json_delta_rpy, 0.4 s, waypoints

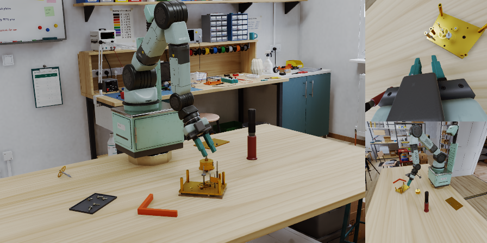R 395 44 122, 52 18 -83, -11 -96 -27, 29. Camera 1735 -913 624, -82 52 -23, 54 84 -4

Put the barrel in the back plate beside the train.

{"arm": {"position": {"x": -49.2, "y": 22.9, "z": -3.5}, "rotation": {"roll": -5.6, "pitch": 27.3, "yaw": -15.6}}}
